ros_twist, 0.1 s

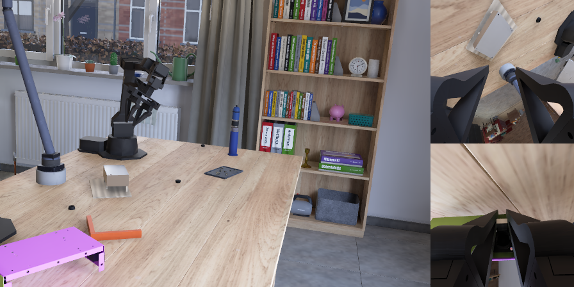R 254 -695 789, 26 45 -86, -86 51 1, 11. L 262 68 994, -38 -31 -87, -29 -85 43, 38. Camera 897 -1465 1298, -21 95 -22, 97 23 7

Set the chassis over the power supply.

right_twist: {linear: {x: 0.003, y: -0.001, z: 0.030}, angular: {x: 0.03, y: -0.03, z: -0.02}}
right_gripper: {position: 0.007}
left_twist: {linear: {x: 0.000, y: 0.000, z: 0.000}, angular: {x: 0.00, y: 0.00, z: 0.00}}
left_gripper: {position: 0.038}
